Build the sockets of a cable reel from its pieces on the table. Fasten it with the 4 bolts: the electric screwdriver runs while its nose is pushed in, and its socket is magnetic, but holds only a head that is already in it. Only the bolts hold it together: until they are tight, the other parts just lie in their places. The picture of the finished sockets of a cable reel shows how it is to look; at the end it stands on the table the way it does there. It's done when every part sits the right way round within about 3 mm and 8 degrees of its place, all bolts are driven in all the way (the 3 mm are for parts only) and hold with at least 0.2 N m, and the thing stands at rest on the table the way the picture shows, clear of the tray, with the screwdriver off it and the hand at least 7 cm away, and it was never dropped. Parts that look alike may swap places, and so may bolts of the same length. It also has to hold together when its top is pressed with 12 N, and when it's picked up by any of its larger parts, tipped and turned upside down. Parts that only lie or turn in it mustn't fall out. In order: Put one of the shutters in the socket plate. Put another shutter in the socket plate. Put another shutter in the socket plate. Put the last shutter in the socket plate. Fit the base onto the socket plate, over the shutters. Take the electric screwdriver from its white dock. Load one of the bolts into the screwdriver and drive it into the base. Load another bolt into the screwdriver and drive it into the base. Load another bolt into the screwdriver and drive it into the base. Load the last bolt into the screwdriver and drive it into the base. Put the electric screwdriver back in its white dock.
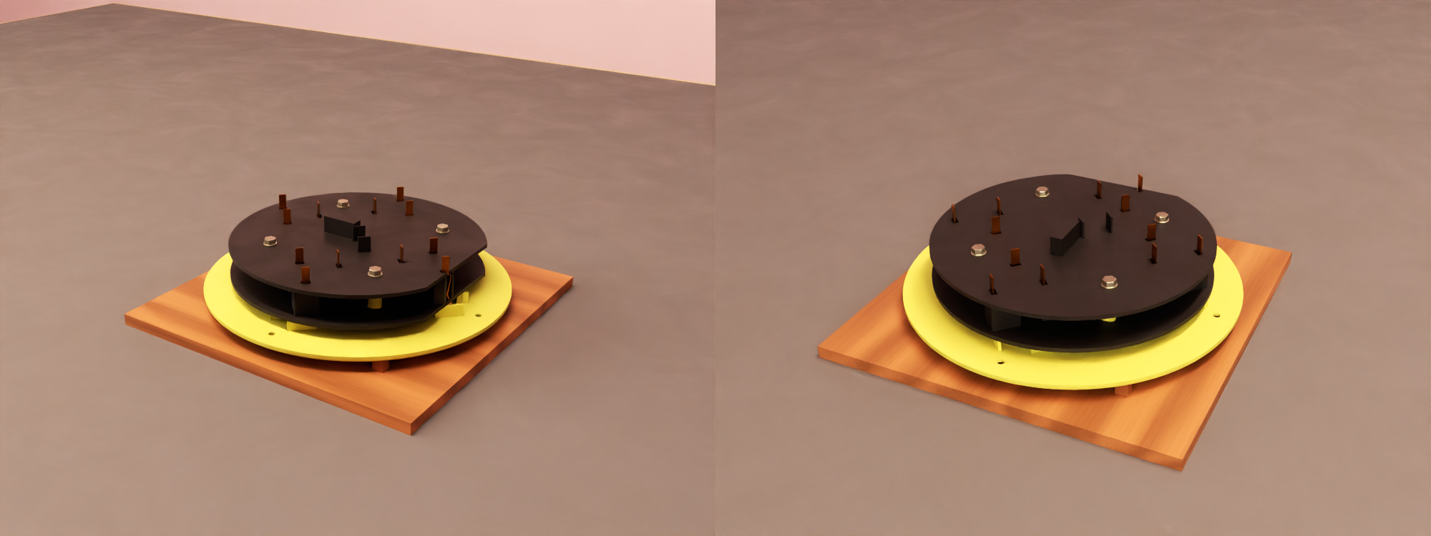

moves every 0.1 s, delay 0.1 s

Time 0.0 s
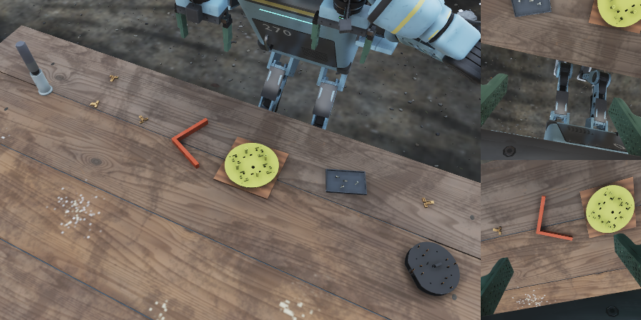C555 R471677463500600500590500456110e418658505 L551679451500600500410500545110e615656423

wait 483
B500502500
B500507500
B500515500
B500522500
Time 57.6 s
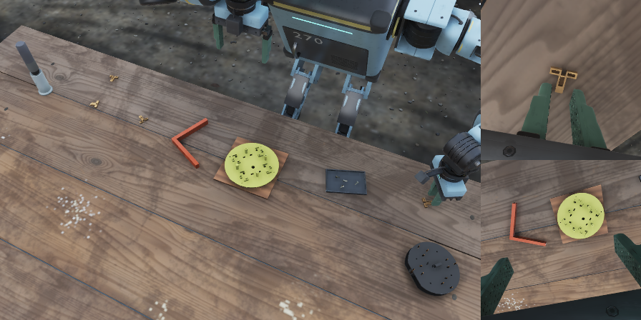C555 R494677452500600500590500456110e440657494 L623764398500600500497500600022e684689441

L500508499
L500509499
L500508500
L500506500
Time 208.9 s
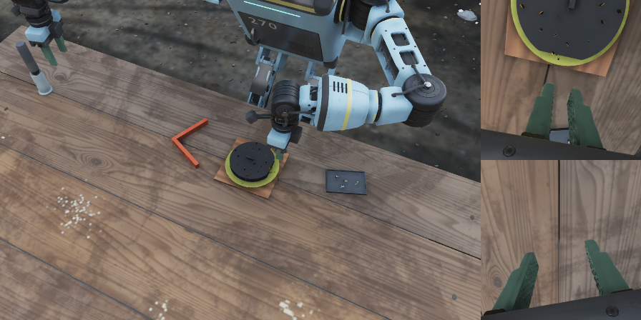C555 R352719501501600500524500597052e386681569 L519743423500600501541499591017e596689422

R454485520501512501500
R455486520501511501500e499488481
R459489518500510501500 Le500501499
R463492516500509501500e501489476
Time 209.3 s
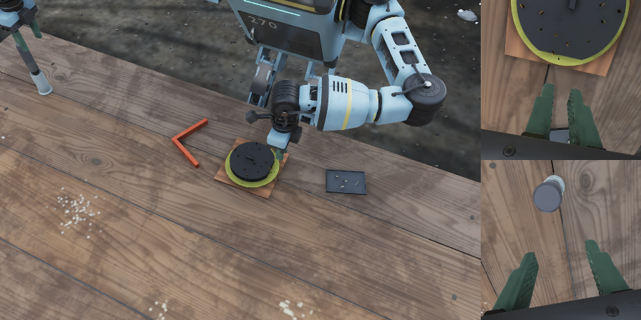C555 R332712510500600500541500591052e385678563 L519743423500600501541500591017e596688422

R473498512501507501500
R482499507500504501500
R490505504
R496504500500501501500
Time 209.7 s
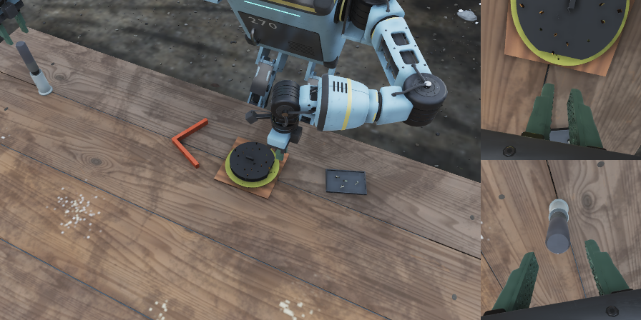C555 R321712515501600500549500587052e386674554 L519743423500600501541499591017e596688422

R499503499
hold
hold
hold
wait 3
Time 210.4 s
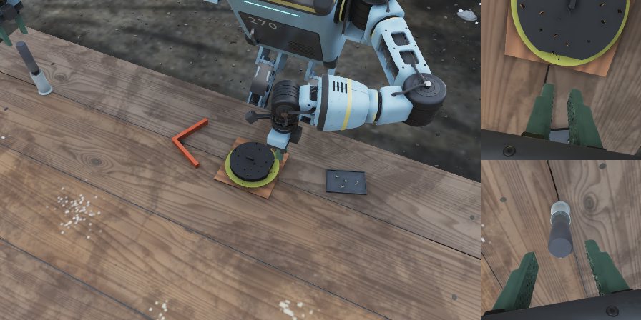C555 R321713515500600500549500587052e386674554 L519743423500600501541499591017e596688422

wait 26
R500501500
R500506500
R500512500
R500518500
R500523500
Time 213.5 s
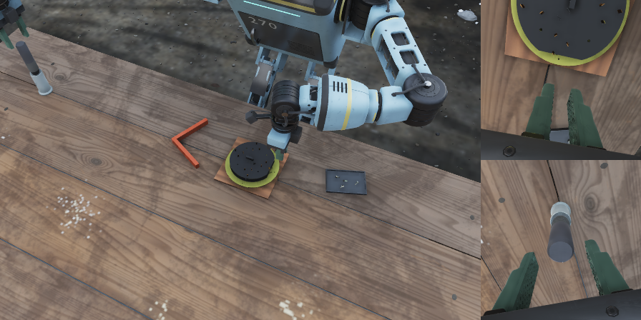C555 R321717515500600500549500587052e386676555 L519743423500600501541499591017e596688422

R500525499
R499525500
R499524500
R500522500
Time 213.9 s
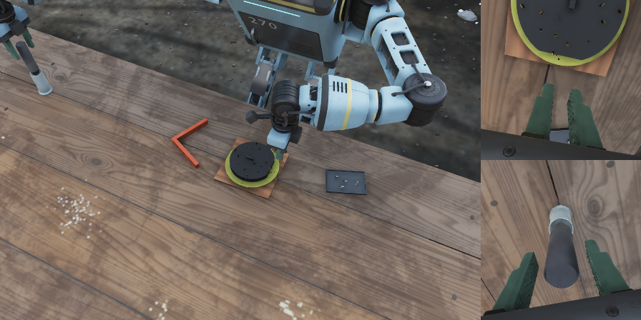C555 R321727515500600500550500587052e385680557 L519743423500600501541499591017e596688422

R500518500
R500514500
R500508500
hold
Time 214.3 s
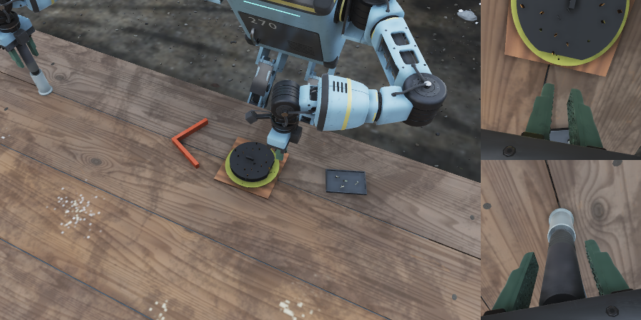C555 R321735515500600500549500587052e385683557 L519743423500600501541499591017e596688422

hold
R500499500500500500460
R500499500500500500460
R500500500500500500460
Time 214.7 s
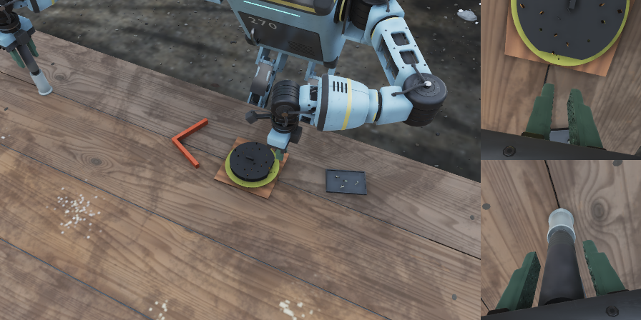C555 R321735515500600500550500587041e385684558 L519743423500600501541499591017e596688422

R500500500500500500467
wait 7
R500498500
R500494500
R500485500
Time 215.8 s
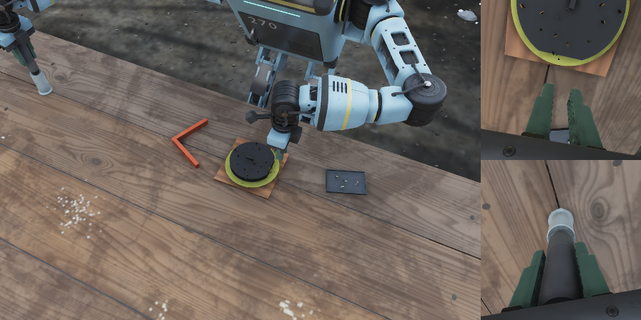C555 R321735515500600500549500587031e385683558 L519743423500600501541499591017e596688422

R501475500 L501500500
R501467500
R501462500
R500462500
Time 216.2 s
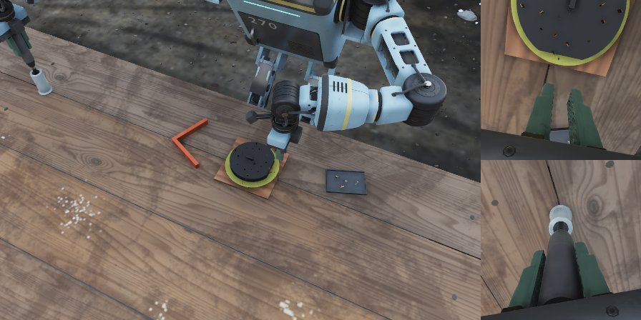C555 R321723515500600500550500587031e385680557 L519743423500600501541499591017e596688422

R500465499
R500473500
R500482500
R500491500
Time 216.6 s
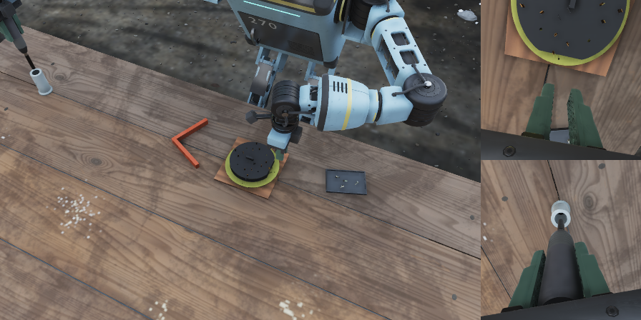C555 R321710515500600500550500587031e386674553 L519743423500600501541499591017e596688422

hold
R500499500
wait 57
B500501500
B500504500
